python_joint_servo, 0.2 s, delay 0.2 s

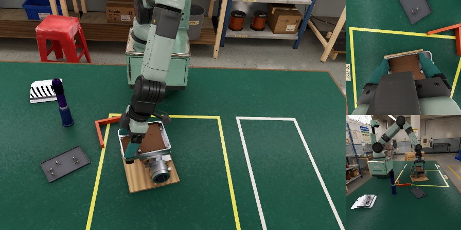R joints -18 45 -21 111 -14 22 90, 473 -92 138, 9 -34 -94, -96 -27 0, 85. Camera 1090 14 869, -72 4 -70, 1 100 5
arm.servo_j([-0.315, 0.789, -0.369, 1.937, -0.243, 0.387, 1.579])
arm.gripper.move(0.085)

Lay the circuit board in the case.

arm.servo_j([-0.317, 0.750, -0.372, 1.940, -0.244, 0.421, 1.566])
arm.gripper.move(0.086)
